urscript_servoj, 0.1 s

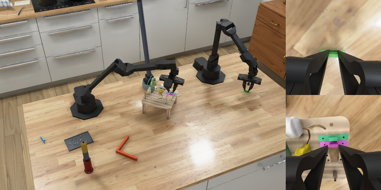R joints 70 45 40 -1 97 112, 252 42 126, 0 -3 -100, 68 74 -2, 23. L joints -22 1 129 0 50 -69, 332 582 30, 0 0 -100, -73 -68 1, 17. Camera 1589 -671 1310, -73 28 -63, 37 93 -1
servoj([1.2158, 0.7785, 0.6924, -0.0126, 1.6948, 1.9562]) # right
rq_move(167) # right
servoj([-0.3920, 0.0197, 2.2493, 0.0002, 0.8779, -1.2113]) # left
rq_move(190) # left

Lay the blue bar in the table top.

servoj([1.2151, 0.7794, 0.6552, -0.0126, 1.7301, 1.9517]) # right
servoj([-0.3782, -0.0133, 2.2382, 0.0002, 0.9204, -1.1933]) # left
rq_move(208) # left
